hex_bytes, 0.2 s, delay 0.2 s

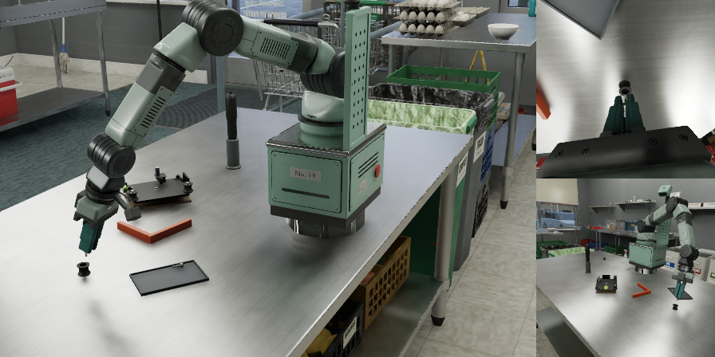R -395 639 1332, -34 94 11, -34 -1 -94, 8. Camera 713, -1 35 94, 100 2 0

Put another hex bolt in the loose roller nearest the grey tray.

8148018367FF7EB7EFED6
